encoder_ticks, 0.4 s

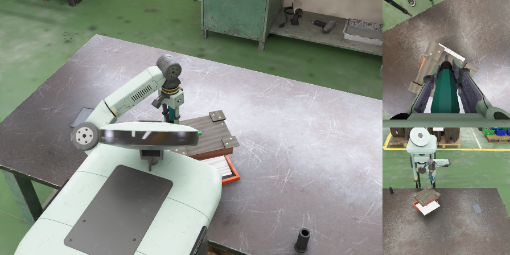R joints -83 110 56 109 57 112 162, 568 140 323, 0 -2 -100, 37 93 -2, 27. Torso joints 615. Base. Camera -529 -409 1448, 67 29 -69, 39 -92 -1
1108,3295,2684,3292,2699,3326,3893,27,615,0,0,2048

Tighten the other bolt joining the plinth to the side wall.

1109,3305,2680,3280,2691,3331,3881,0,615,0,0,2048
